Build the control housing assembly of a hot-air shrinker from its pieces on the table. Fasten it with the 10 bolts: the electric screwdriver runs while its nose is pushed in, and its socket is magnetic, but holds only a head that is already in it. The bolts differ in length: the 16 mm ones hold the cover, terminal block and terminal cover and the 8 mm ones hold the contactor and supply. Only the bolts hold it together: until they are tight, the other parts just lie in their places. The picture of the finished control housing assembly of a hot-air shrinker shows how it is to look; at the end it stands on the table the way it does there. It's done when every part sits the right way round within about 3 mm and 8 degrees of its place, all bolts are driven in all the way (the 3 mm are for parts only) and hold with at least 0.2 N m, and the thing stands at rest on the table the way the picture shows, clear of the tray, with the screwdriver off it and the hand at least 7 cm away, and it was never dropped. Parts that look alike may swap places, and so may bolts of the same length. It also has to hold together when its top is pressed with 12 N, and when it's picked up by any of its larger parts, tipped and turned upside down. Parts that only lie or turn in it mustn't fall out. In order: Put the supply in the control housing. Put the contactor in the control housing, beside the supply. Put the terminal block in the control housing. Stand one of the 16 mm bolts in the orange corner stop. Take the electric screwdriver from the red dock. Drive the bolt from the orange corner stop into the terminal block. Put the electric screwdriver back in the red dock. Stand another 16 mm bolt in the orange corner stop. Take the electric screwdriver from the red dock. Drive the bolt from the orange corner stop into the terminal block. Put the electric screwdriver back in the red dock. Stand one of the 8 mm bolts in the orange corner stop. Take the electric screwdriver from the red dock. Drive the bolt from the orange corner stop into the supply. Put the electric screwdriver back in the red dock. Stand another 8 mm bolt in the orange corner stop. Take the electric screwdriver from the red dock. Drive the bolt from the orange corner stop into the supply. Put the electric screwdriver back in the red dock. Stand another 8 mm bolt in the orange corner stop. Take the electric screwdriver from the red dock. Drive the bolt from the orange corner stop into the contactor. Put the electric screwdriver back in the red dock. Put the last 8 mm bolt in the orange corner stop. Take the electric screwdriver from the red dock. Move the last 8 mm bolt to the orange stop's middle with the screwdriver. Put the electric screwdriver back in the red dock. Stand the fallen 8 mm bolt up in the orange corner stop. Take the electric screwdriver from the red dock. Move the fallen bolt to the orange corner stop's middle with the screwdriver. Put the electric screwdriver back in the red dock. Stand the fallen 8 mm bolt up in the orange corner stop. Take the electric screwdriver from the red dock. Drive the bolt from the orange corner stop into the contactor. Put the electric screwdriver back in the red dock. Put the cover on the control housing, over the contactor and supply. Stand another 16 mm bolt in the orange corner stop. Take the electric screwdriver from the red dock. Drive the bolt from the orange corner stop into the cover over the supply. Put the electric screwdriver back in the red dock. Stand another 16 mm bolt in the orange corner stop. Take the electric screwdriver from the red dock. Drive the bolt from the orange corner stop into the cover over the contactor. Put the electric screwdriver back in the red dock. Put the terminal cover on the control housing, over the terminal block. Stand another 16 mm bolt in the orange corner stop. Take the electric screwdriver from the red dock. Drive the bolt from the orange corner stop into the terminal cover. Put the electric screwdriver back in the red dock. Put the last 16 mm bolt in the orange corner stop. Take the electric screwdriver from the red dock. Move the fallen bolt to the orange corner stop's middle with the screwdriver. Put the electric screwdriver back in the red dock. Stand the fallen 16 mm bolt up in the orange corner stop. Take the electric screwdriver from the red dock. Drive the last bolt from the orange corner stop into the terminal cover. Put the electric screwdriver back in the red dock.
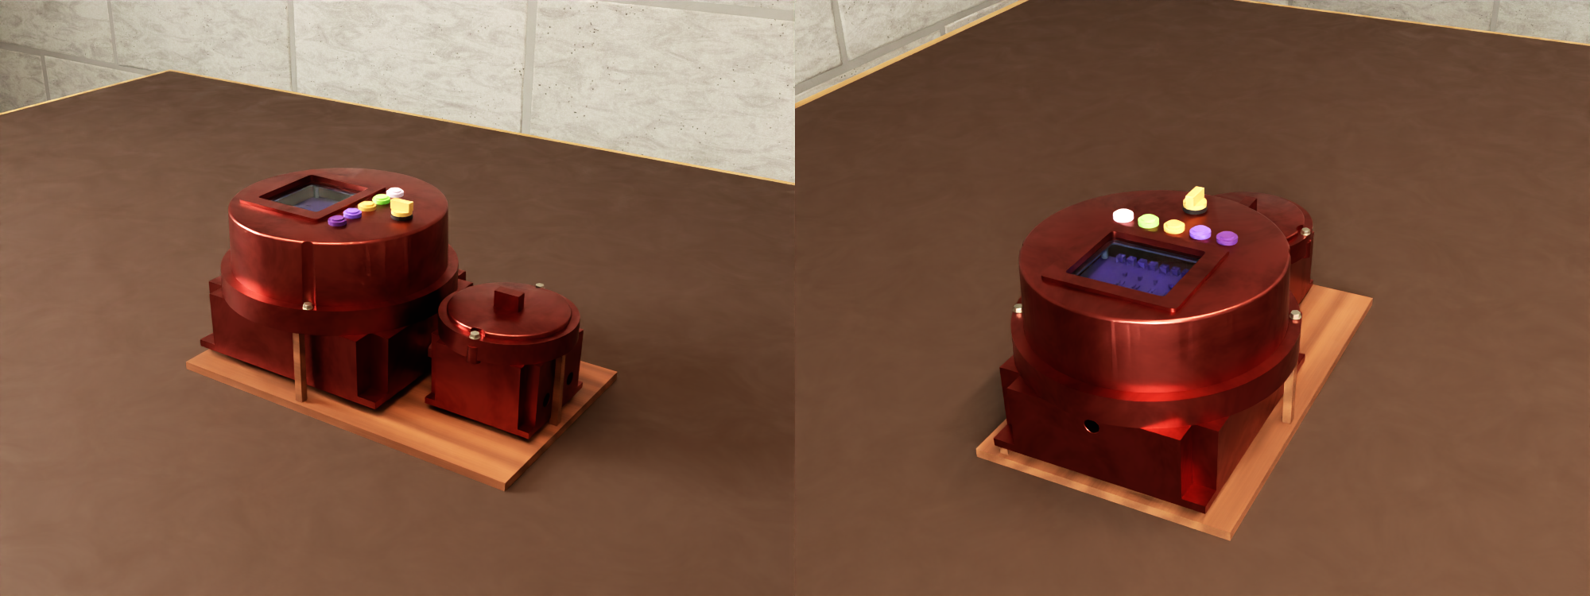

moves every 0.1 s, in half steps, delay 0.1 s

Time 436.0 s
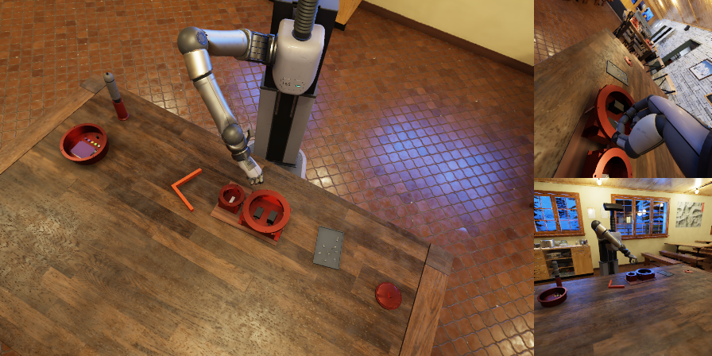C558 R511759404503600496567495426000t515535590i516545591m505537556r492535550e462666466

R379512507501540502500
R381516506501540502500
R384522506501540502500e480504529
R388528509501540502500
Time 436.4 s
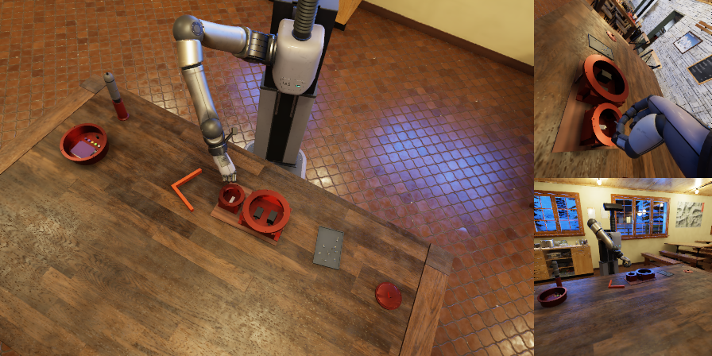C558 R490761406502600496546496411000t515535590i516545591m505537556r492535550e458663473

R388532509501540502500
R387534507499540503500e476522518
R387536507498540501500
R387540507501538502500
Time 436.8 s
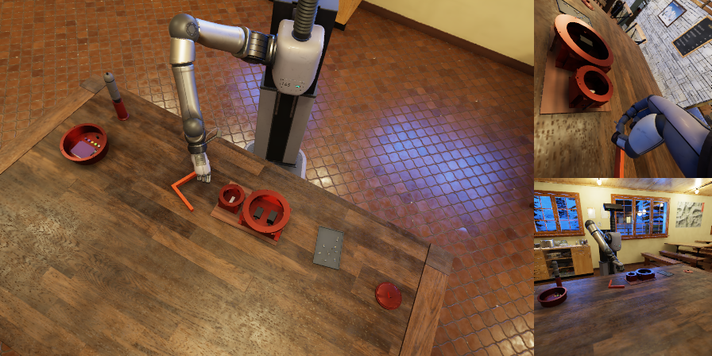C558 R469766408501600496523496403000t515535590i516545591m505537556r492535550e455666477

R393542505501536502500
R402542505501534502500
R425540504498528501500
R448538504498518501500e490532492
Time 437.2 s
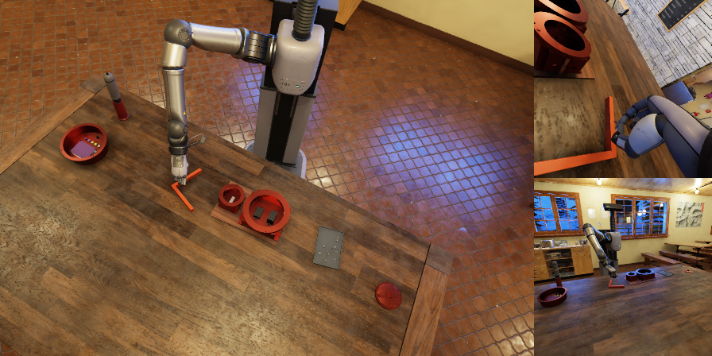C558 R449774409500600497500497400000t515535590i516545591m505537556r492535550e450673479

R473538502500510500500
R491534501
R500524500
hold
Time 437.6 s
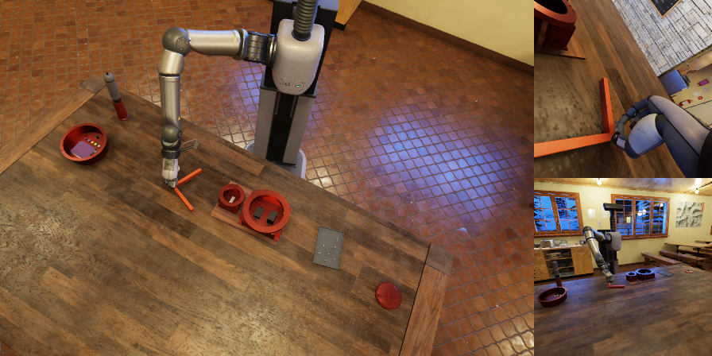C558 R442781410500600497491497400000t515535590i516545591m505537556r492535550e448679478

hold
hold
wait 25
R503502501
R504508502
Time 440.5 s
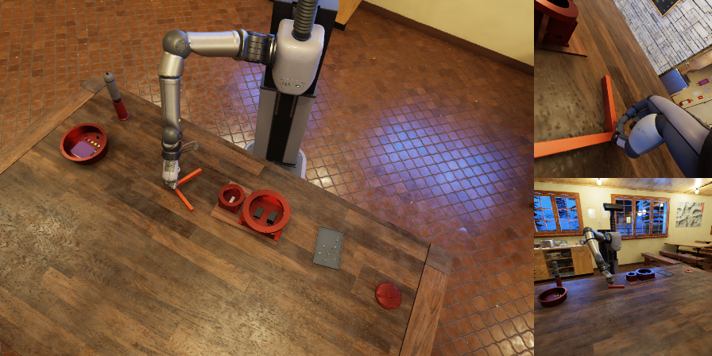C558 R442783410500600496491496400000t515535590i516545591m505537556r492535550e448680477

R504512502
R504512502
R503510501
R501508502
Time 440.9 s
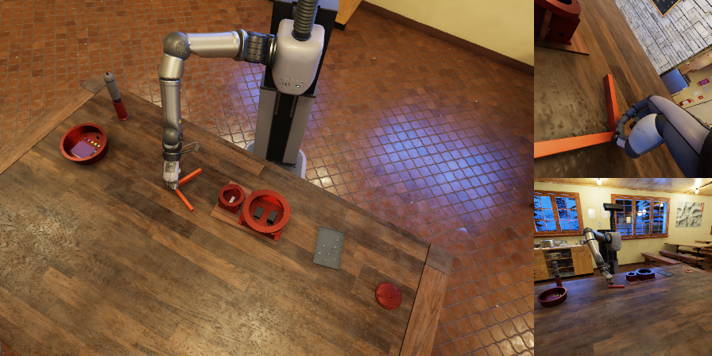C558 R442785410500600496491497400000t515535590i516545591m505537556r492535550e448681477

R501508502
R500506500
R502504499
R502504499
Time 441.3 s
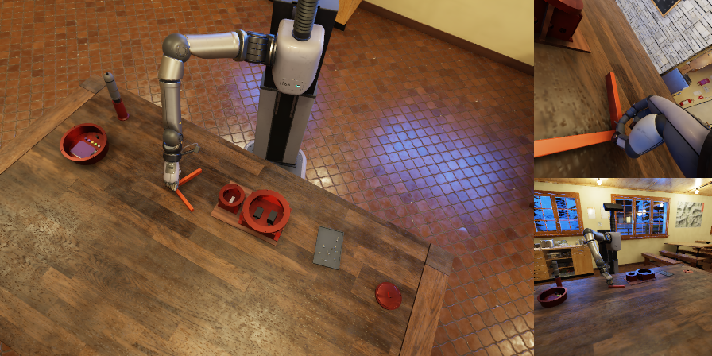C558 R442786410500600496491496400000t515535590i516545591m505537556r492535550e448683476

R503504501
R501504502
R501498502
hold
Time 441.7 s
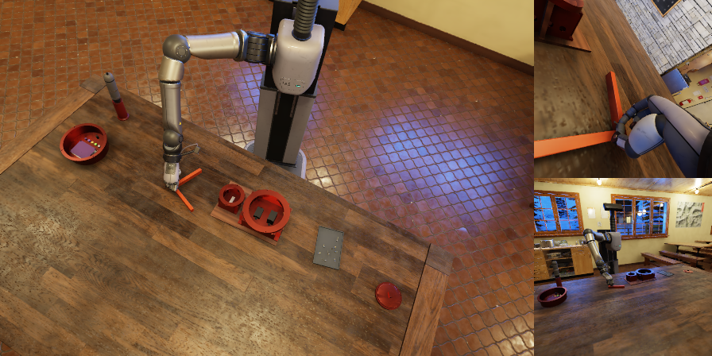C558 R442787410500600496491496400000t515535590i516545591m505537556r492535550e448683476

hold
hold
hold
hold
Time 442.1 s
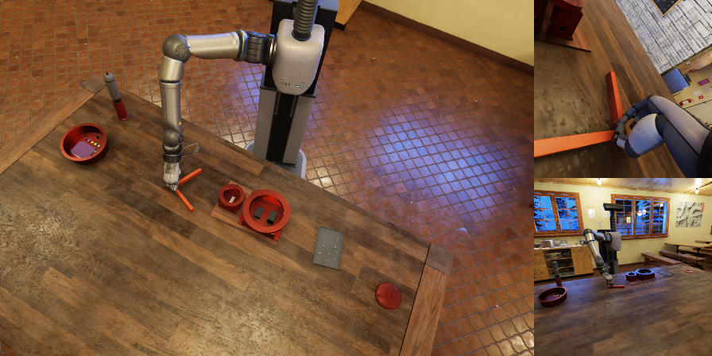C558 R442787410500600496491496400000t515535590i516545591m505537556r492535550e448683476

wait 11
Rt500501500
hold
hold
hold
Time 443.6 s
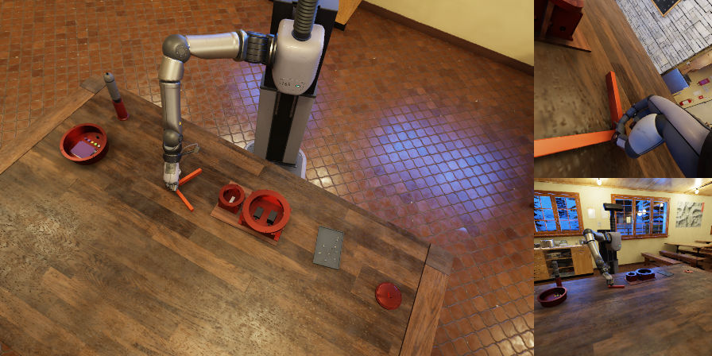C558 R442787410500600496491496400000t515534590i516545591m505537556r492535550e448683476

hold
Ri500499500
Rt500499500i500501500
hold
hold
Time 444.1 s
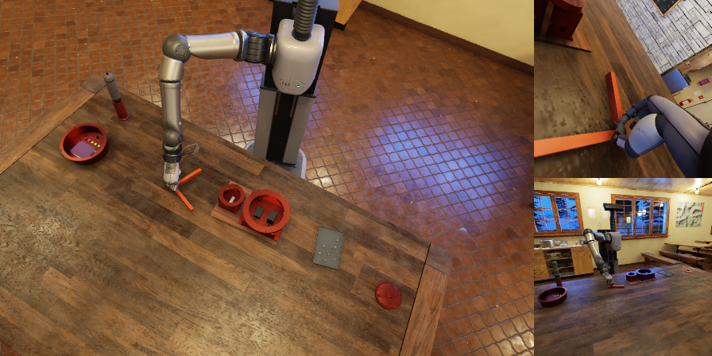C558 R442787410500600496491496400000t515534590i516545591m505537556r492535550e448683476

Rt500499500i500501500
hold
hold
R503498501
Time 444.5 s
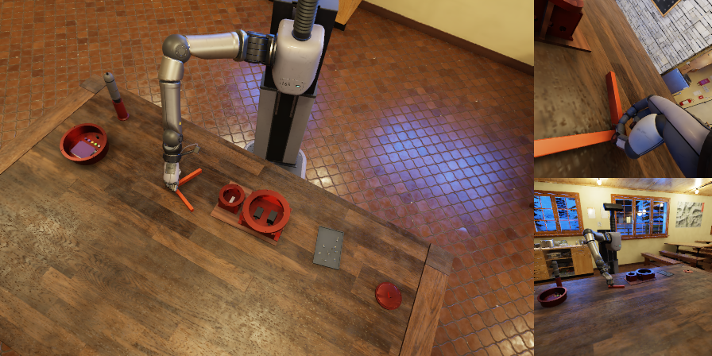C558 R442787410500600496491496400000t515534590i516546591m505537556r492535550e448683476

R504498500
hold
R504500500
Rt500499500m500500503r500499503
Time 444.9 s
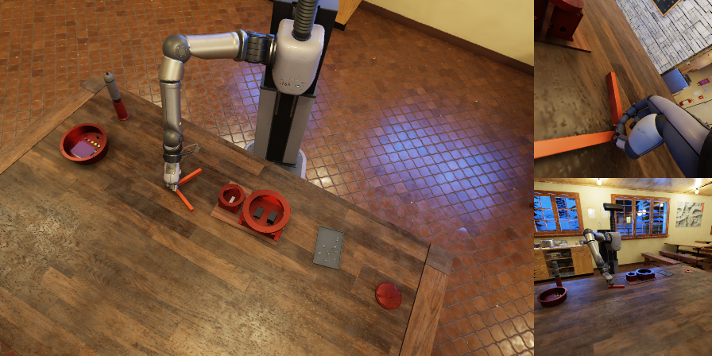C558 R443787410500600496491496400000t515533590i516547591m505537556r492535550e448683476

R506498501m500500504r500499504
Rm500499503
Rm500500502
R503500501
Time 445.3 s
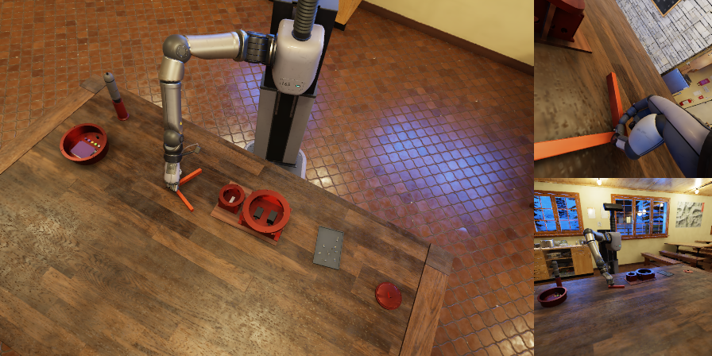C558 R443787410500600496491496400000t515533590i516547591m505536559r492534553e448683476

R503498501m500500502r500500501
Rt500499501i500501501
R503498501m500500502r500500502
Ri500500501
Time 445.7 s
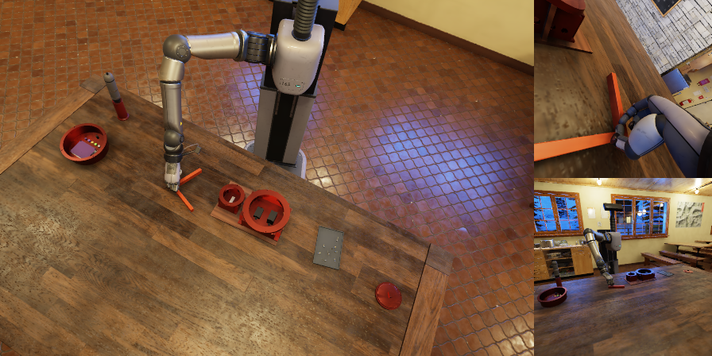C558 R443787410500600496491496400000t515532590i516547591m505536561r492534554e448682476

Rt500502500i500498500
Rt500505500i500495500
hold
Rt500501499i500499499
Rt500502498i500497498m500500498r500500498
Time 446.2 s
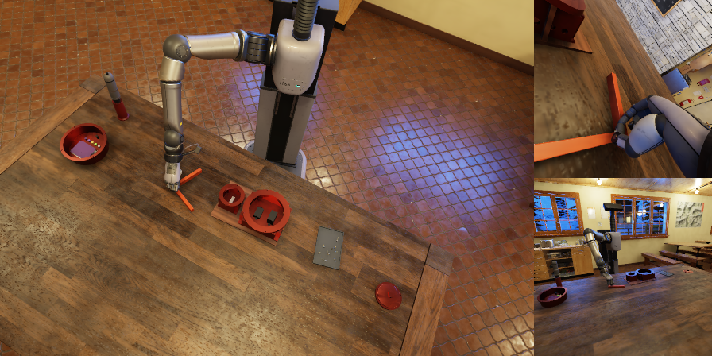C558 R443787410500600496491496400000t515534591i516545592m505536562r492534556e448682475

R503500501i501497498m500500497
Rm500500498r500500498
Ri500499499
Rt500499500i500501500m500500501r500500501
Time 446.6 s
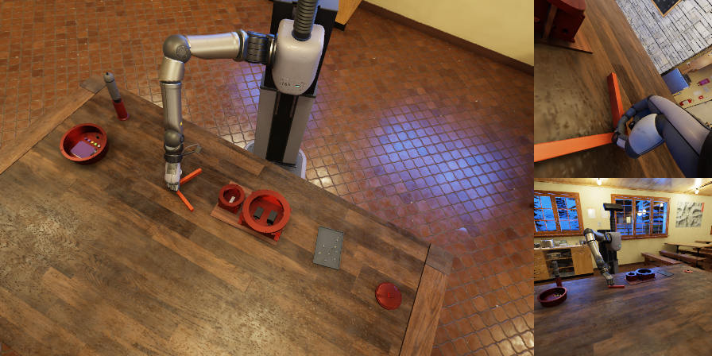C558 R443787410500600496491496400000t515535590i516544591m506536560r492534554e449682475

Rt500497500i499504500m500500502r500500502
hold
hold
Rt500497501i500503501
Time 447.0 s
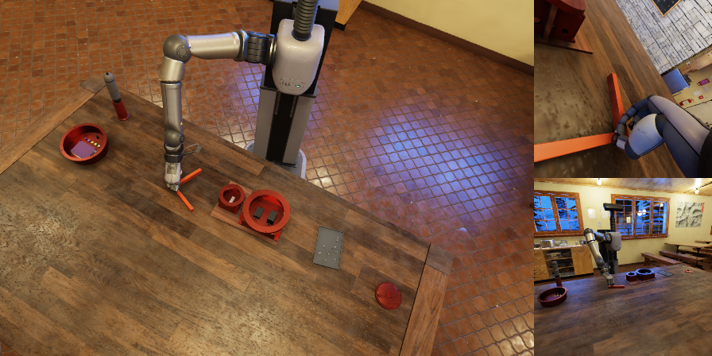C558 R444787410500600496491496400000t515533590i516547591m506536562r492534555e449682475

Rt500497501i499504501
hold
Rt500498500i499503500
Rt500496500i499504500
hold
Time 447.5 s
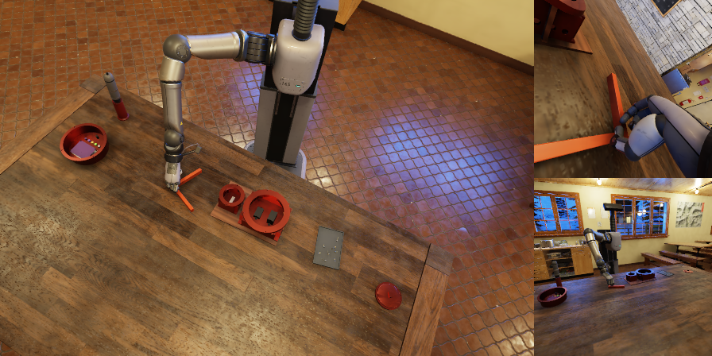C558 R444787410500600496491496400001t515530590i515550592m506536562r492534556e449682475

hold
R503494501t500497501
R503488501t500498501
R502480499t500499500i500499500
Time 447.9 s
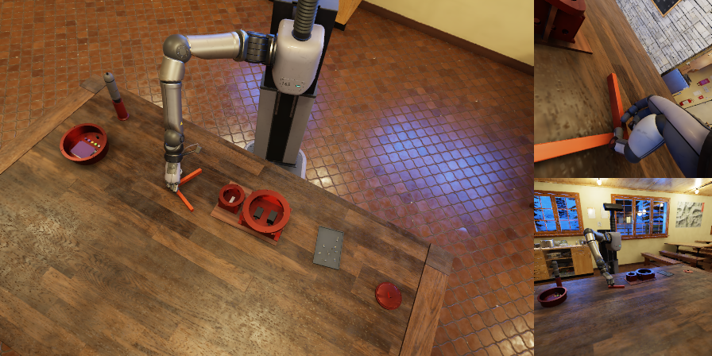C558 R444787410500600496491496400005t515527590i515553592m506536562r492534556e449682475

R498474501t500501500i500498500
R496472500t500502500
R491472501
R493480500
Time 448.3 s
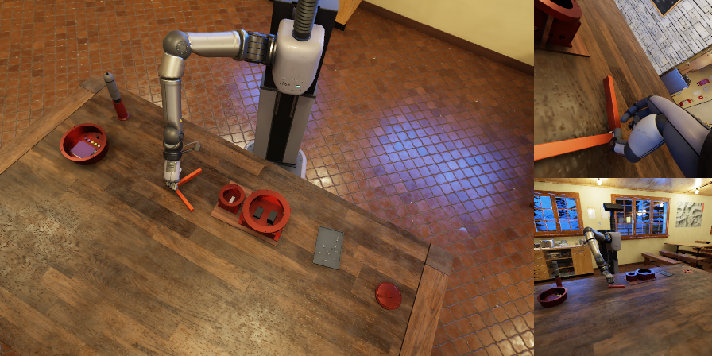C558 R443783410500600496491496400005t515526591i515552592m506536562r492534556e449679477

hold
hold
hold
hold
hold
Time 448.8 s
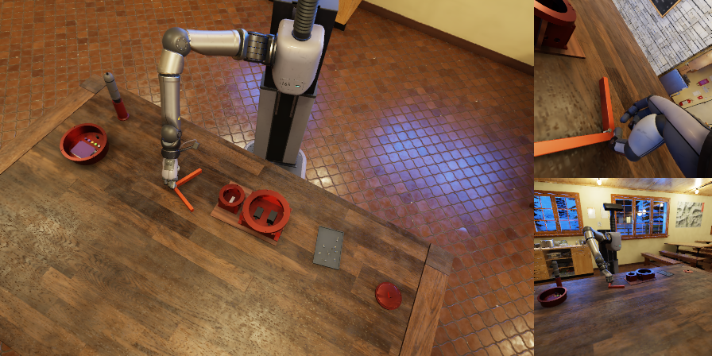C558 R442781410500600496491496400004t515527591i515552592m506536562r492534556e448678478

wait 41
Rt500498502i500502503m500500502
Rt500490509i498512511m499500513r500499508
Rt500476514i499525514m498514533r499506529
Rt499468511i502531509m498541540r498527544
Rt499474504m498551529r498550537
Rt498484499i504512498m500540511r499547519
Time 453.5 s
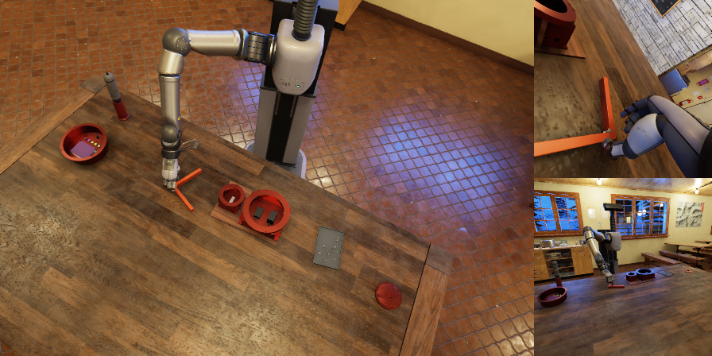C558 R442781410500600496491496400044t514506605i514577606m504548594r491538584e448678478

Rt499492498m500520500r500531503
Rt499496499r500514499
Rr500507499
Rm500501500
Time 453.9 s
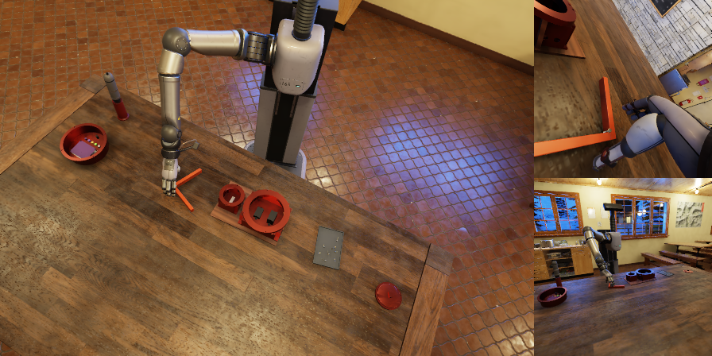C558 R442781410500600496491496400081t513490603i517588605m503588605r490586603e448678478

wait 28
R501498502
R494496506502496503500
R486494511506492506500
R472490520512488509500
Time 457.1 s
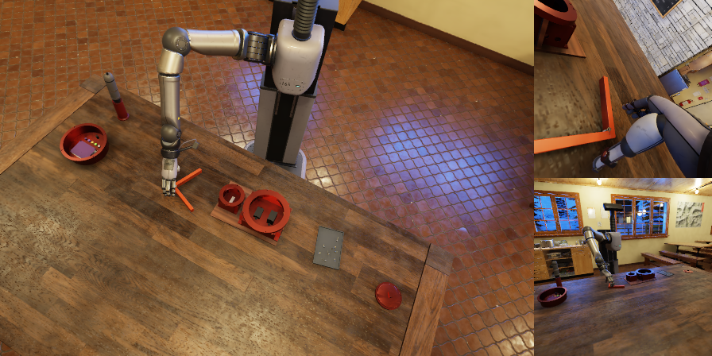C558 R441780410499600497493497400081t512489603i518588605m503589605r490590603e448678479

R461486529518484510500t500501500m500499500r500499500
R449484536525480513500
R442484543528476515500t500501500i500499500
R436486549529474517500i501500500
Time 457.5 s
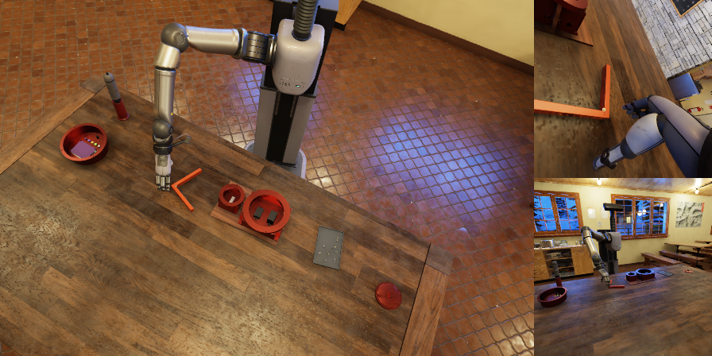C558 R434778416492599509503509400081t513490603i518588605m503589605r490589603e447678483

R438486555529474517500i500501500m500499500
R439486561532476518500i500502499
R443486564532476518500t500501500r500499500
R446488569532476518500t500501501
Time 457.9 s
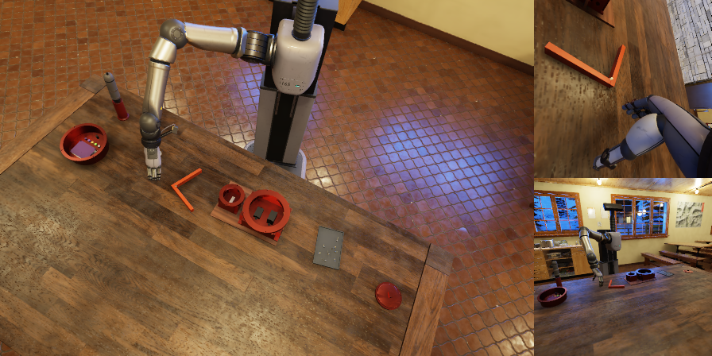C558 R422776427480595525517528406081t513491603i518587605m503588605r490589603e445678488

R445490571531474516500i500500501m500499500
R451492577533474515500
R455492580534476517500m500499500r500499500
R463494584534476517500
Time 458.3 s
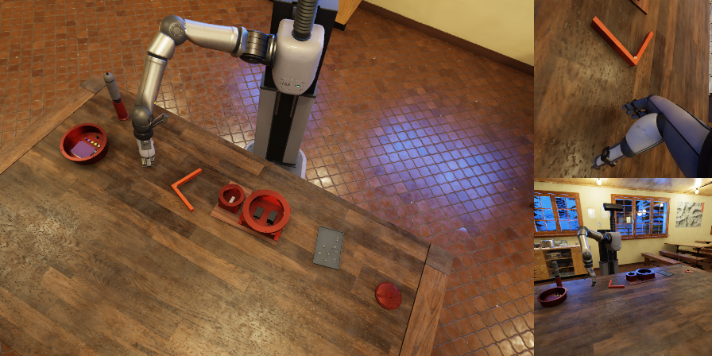C558 R412774441466586539527548417081t513492604i518587605m503587605r490588603e444677491

R467494587534476517500t500501500i500500499m500499500
R470496589533476515500
R472494588533476515500m500499500r500499500
R473496590535476514500i500502499
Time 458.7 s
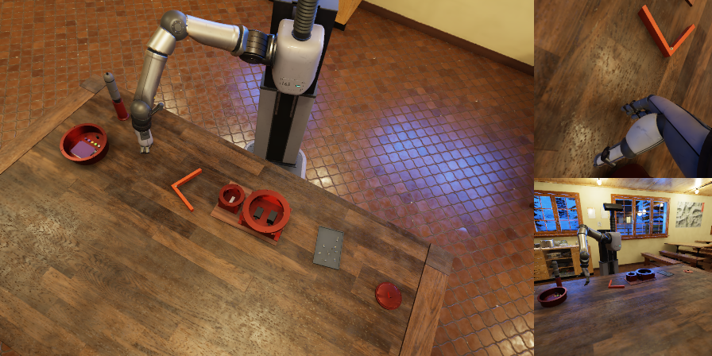C558 R405773457452573549533567433079t513493604i517583606m503586605r490587603e446673492

R475498589536476516500t500501500m500499500
R478500589536476516500
R479498588534476517500i500503499m500499500
R480496585533476515500
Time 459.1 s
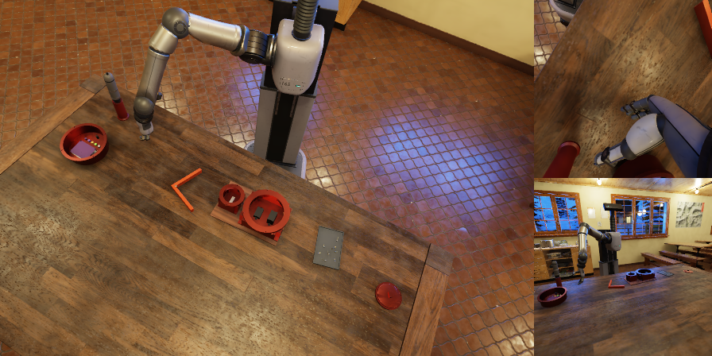C558 R401773473438557555535582455077t513494604i517582606m503585605r490586603e448669490

R479494584535478514500i500502499m500499500r500499500
R476494579535478514500
R474494575535476514500t500501500m500499500
R473492571535476514500
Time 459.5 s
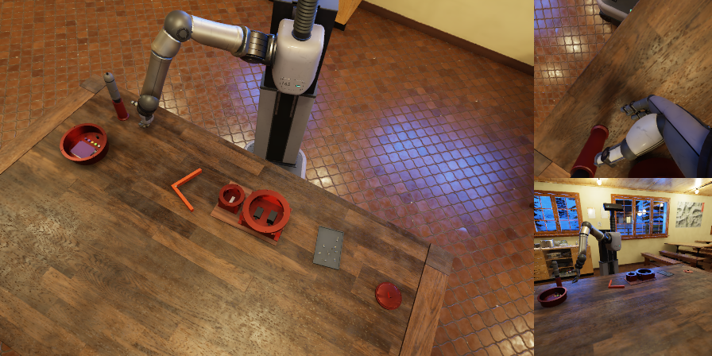C558 R396771488426539555533592478076t513494604i517581607m503585605r490585603e450668484

R471490567533476515500m500499500r500499500
R471488563533476515500
R470484561533476515500t500501500m500499500r500499500
R468484555535476514500e509534461
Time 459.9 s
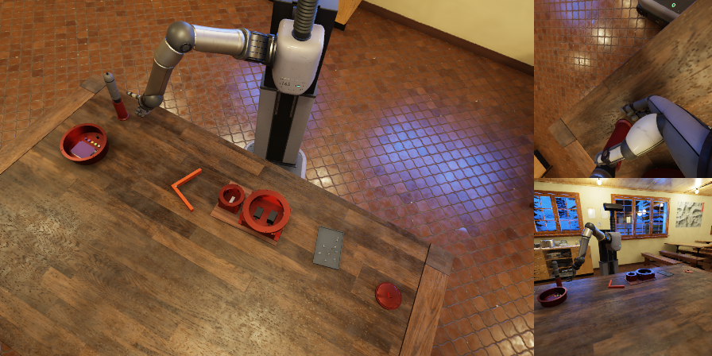C558 R390769500416522549526596503075t513495604i517580607m503584605r490584603e453671475

R468484551535476514500m500499500r500499500
R465482545533476512500
R461480543532476513500t500501500m500499500r500499500
R460478539532476513500i500502498
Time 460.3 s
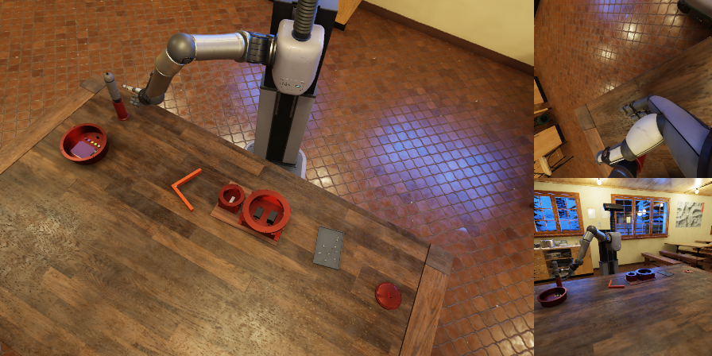C558 R384766508408505539517595527073t513496604i517580607m503583605r490583602e453677470

R462478533533474515500m500499500r500499500
R465476527535474514500
R467474523533474512500t500501500i501503498m500499500r500499500e483522518
R468472520532474513500i501503498
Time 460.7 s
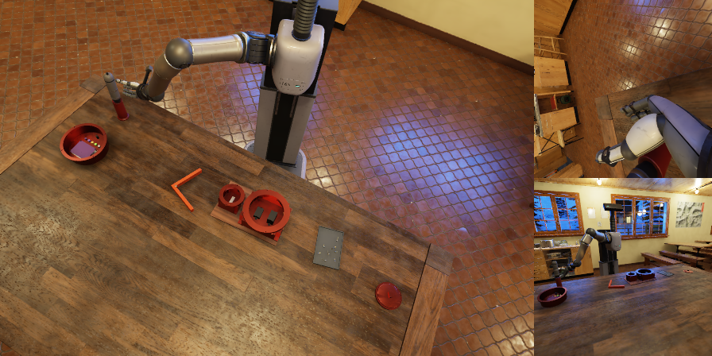C558 R377762514403491523504588548071t513497604i517579607m503582605r490583602e451682471

R468472520532474513500t500504501i500506498m500499500r500499500
R469474519532474513500t500508501i500504499m500497500
R472474515533472512500t500509501i500503499
R475474513532472513500t500511500i500499500m500496500e486524516
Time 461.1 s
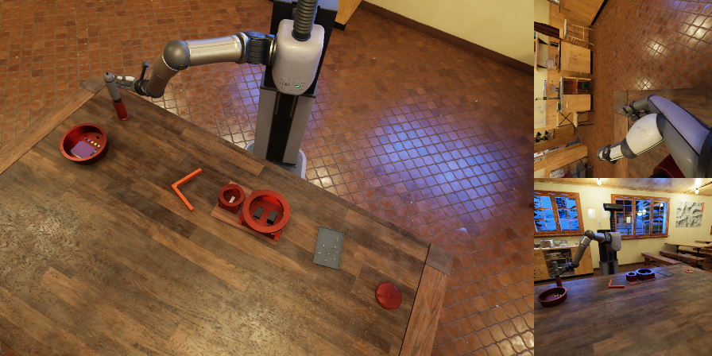C558 R371757517402481505488576564066t513502605i517581607m503580605r490582602e449686473

R480474513531472512500t499494499i500503498m500501500e484518527
R483476511531472512500
R485478509531472512500
R487478506531472512500t500496500
